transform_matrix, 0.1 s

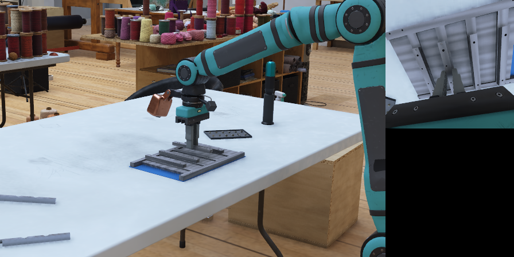R 708 -27 44, -1 0 -100, 5 100 0, 14. Base. Camera -322 1526 572, 54 -81 -25, -83 -56 2
matrix: -0.999 0.053 -0.014 0.708 0.053 0.999 0.003 -0.027 0.014 0.002 -1.000 0.044; gripper: 0.014
base: 0.000 0.000 0.000

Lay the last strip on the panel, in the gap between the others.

matrix: -0.999 0.052 -0.012 0.709 0.052 0.999 0.006 -0.025 0.012 0.005 -1.000 0.041; gripper: 0.000
